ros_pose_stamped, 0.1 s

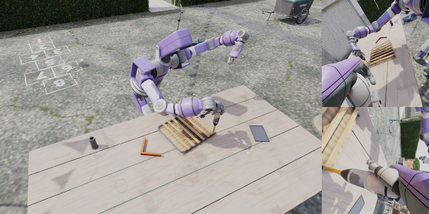R 662 -15 191, 63 43 -64, -68 71 -18, 0, tips 72 92 78, 21 33 81, 4 36 71, -12 43 47. L 431 389 313, 0 0 -100, -19 98 0, 5, tips 18 -33 106, 18 -61 108, 6 -44 75, -10 -40 66. Base. Camera 1062 -961 1063, -55 53 -64, 70 72 -1
right_pose: {position: {x: 0.6624, y: -0.0149, z: 0.1907}, orientation: {x: -0.370, y: 0.827, z: 0.076, w: 0.416}}
right_gripper: {position: 0.0000}
right_thumb: {thumb_x: 0.0717, thumb_y: 0.0923, thumb_z: 0.0784}
right_index: {index_x: 0.0208, index_y: 0.0335, index_z: 0.0805}
right_middle: {middle_x: 0.0045, middle_y: 0.0360, middle_z: 0.0709}
right_ring: {ring_x: -0.0121, ring_y: 0.0426, ring_z: 0.0470}
left_pose: {position: {x: 0.4313, y: 0.3890, z: 0.3134}, orientation: {x: 0.094, y: -0.996, z: 0.001, w: 0.001}}
left_gripper: {position: 0.0049}
left_thumb: {thumb_x: 0.0177, thumb_y: -0.0327, thumb_z: 0.1064}
left_index: {index_x: 0.0184, index_y: -0.0614, index_z: 0.1082}
left_middle: {middle_x: 0.0058, middle_y: -0.0437, middle_z: 0.0747}
left_ring: {ring_x: -0.0099, ring_y: -0.0402, ring_z: 0.0661}
base: {forward: 0.0000, left: 0.0000, turn_left: 0.000}

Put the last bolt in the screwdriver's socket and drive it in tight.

right_pose: {position: {x: 0.6597, y: -0.0159, z: 0.1918}, orientation: {x: -0.369, y: 0.826, z: 0.076, w: 0.418}}
right_thumb: {thumb_x: 0.0646, thumb_y: 0.0954, thumb_z: 0.0807}
right_index: {index_x: 0.0214, index_y: 0.0321, index_z: 0.0744}
right_middle: {middle_x: 0.0055, middle_y: 0.0374, middle_z: 0.0642}
right_ring: {ring_x: -0.0131, ring_y: 0.0453, ring_z: 0.0464}
left_pose: {position: {x: 0.4311, y: 0.3890, z: 0.3136}, orientation: {x: 0.094, y: -0.996, z: 0.001, w: 0.001}}
left_thumb: {thumb_x: 0.0177, thumb_y: -0.0325, thumb_z: 0.1064}
left_index: {index_x: 0.0178, index_y: -0.0608, index_z: 0.1084}
left_middle: {middle_x: 0.0057, middle_y: -0.0437, middle_z: 0.0748}
left_ring: {ring_x: -0.0100, ring_y: -0.0398, ring_z: 0.0653}
